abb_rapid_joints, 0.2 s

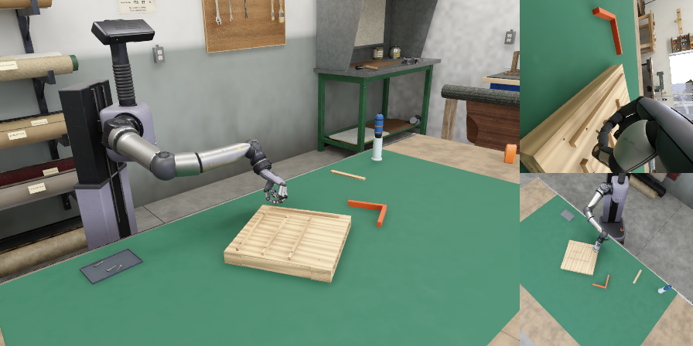R joints 73 42 107 78 -147 -84 41, 624 -277 65, -11 -42 -90, 97 -26 0, 0, tips 14 34 90, 16 45 91, 6 36 58, -8 35 52. Torso joints 667. Base. Camera 723 -1486 654, -11 92 -37, 99 10 -4
MoveAbsJ [73.2,42.3,107.1,78.3,-146.7,-84.4,41.2], vmax, fine, tool0;
g_MoveTo 0.0;
Set_thumb [14.4,33.5,90.1];
Set_index [15.8,44.5,91.3];
Set_middle [5.7,36.2,58.1];
Set_ring [-8.3,34.9,51.8];
Set_torso [666.6];
Set_base [0.0,0.0,0.0];

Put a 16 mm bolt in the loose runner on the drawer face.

MoveAbsJ [73.2,41.5,105.9,77.7,-148.1,-84.8,41.2], vmax, fine, tool0;
Set_thumb [14.8,35.4,89.2];
Set_index [15.7,43.0,90.4];
Set_middle [5.6,36.3,57.5];
Set_ring [-8.3,34.9,51.9];
Set_base [0.1,0.2,0.0];
